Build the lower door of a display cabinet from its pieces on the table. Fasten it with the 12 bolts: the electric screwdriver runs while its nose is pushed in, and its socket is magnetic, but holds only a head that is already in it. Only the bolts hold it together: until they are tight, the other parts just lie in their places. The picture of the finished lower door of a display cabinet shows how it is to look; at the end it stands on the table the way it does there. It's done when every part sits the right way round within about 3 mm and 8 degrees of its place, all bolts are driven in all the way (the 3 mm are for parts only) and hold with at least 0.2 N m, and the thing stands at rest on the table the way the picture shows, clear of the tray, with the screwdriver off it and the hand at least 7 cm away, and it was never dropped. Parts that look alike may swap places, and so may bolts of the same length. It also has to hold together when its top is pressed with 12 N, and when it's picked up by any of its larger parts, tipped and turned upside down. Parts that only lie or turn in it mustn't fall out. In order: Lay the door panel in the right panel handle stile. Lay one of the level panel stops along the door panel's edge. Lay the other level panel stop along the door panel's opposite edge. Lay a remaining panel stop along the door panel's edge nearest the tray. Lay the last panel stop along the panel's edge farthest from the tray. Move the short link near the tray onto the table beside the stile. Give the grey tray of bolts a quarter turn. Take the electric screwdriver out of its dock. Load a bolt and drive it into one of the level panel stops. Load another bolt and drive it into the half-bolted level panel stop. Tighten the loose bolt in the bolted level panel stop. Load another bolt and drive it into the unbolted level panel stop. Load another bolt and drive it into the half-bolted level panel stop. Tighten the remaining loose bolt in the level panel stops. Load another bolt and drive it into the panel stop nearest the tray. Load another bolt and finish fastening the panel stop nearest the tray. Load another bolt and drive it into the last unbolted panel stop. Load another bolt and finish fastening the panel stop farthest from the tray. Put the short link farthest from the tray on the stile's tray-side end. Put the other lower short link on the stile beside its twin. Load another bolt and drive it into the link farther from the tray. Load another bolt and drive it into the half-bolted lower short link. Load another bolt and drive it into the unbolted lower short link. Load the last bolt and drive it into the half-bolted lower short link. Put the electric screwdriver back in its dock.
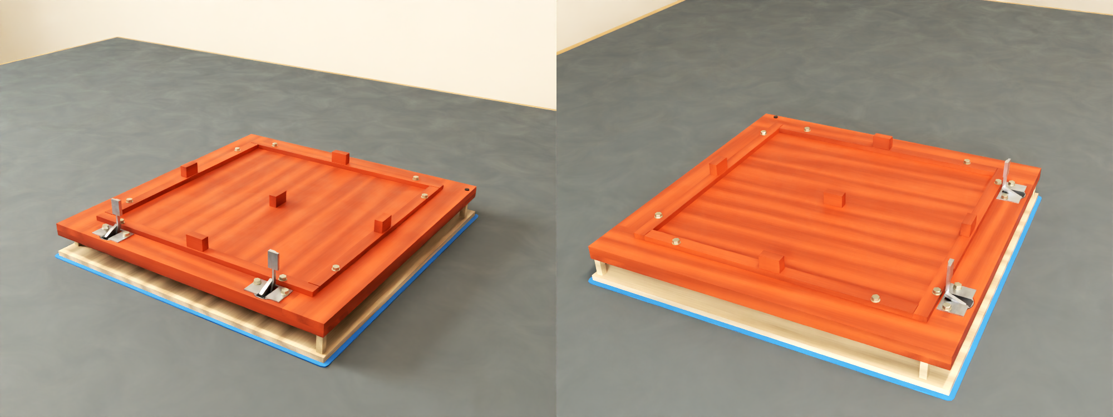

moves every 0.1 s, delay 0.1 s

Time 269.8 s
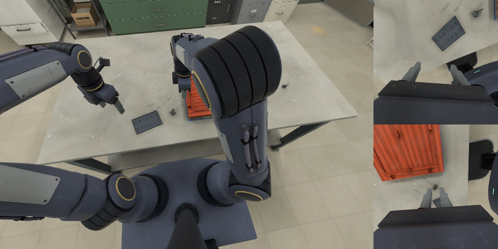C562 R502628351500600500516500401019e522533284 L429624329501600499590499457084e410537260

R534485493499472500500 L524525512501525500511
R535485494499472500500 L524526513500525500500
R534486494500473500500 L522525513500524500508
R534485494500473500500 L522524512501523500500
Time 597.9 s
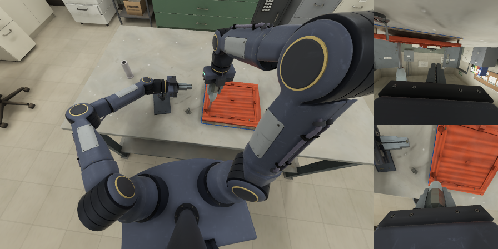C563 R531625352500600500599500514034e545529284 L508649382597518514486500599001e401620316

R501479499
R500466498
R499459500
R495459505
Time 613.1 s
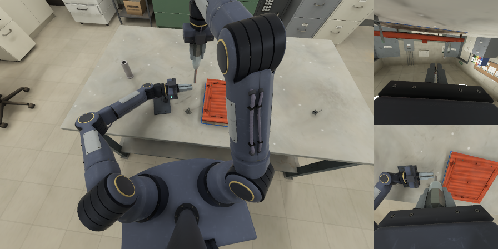C563 R510605382500600501599499514034e527542305 L509649382599501514486501599006e402633313

R494505498
R498505499
R500503499
R501501499
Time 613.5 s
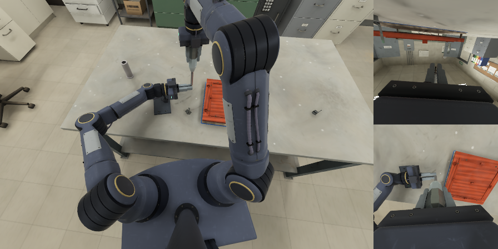C563 R508608382500600501599499514034e526542305 L509649382599501514486501599006e402633313

R501500498
R501499498
hold
R501499499
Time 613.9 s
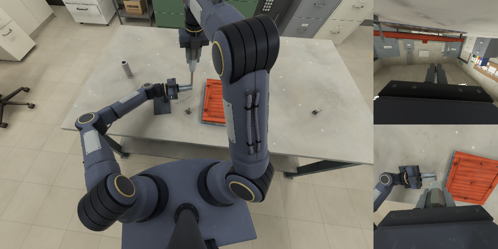C563 R508609382500600501599499514034e526542305 L509649382599501514486501599006e402633313

R501499500
R500499500
hold
R500498498501500500500
hold
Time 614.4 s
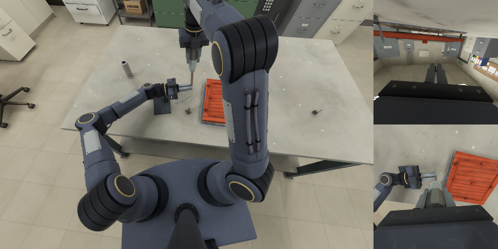C563 R508609382501600501599499514034e526542305 L509649382599501514486501599006e402633313

R501498499
hold
R501499499
R501499499
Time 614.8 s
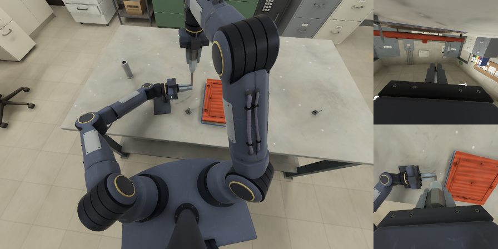C563 R508609382500600501599500514034e526542305 L509649382599501514486501599006e402633313

hold
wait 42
R500499499
hold
L500499499500500500505
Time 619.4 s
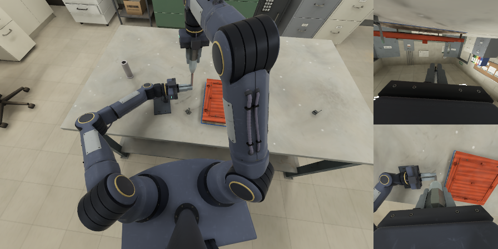C563 R508609382500600501599500514034e526542305 L509649382599501514486501599006e402633313

hold
hold
hold
hold
hold
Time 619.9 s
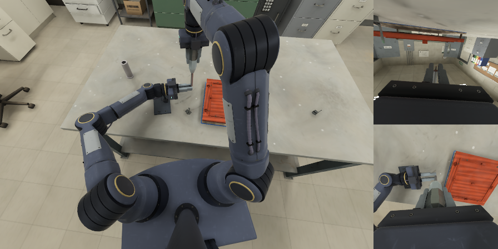C563 R508609382500600501599500514034e526542305 L509649382599501514486501599011e402633313

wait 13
R500496499
R501492499
R502489499
R503488499e498501501
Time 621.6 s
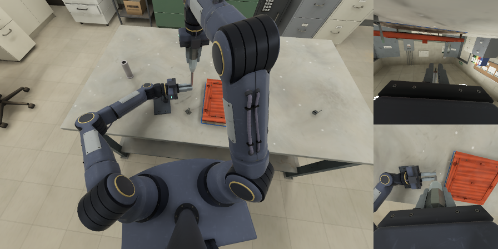C563 R508607382500600501599499514034e526542305 L509649382599501514486501599011e402633313

R507489500
R510491500
R512494501
R510496500
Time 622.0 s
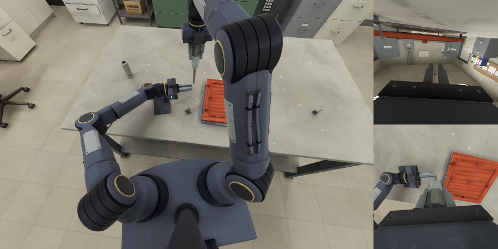C563 R512604382500600501599499514034e527541305 L509649382599501514486501599011e402633313

hold
R501498499
hold
hold
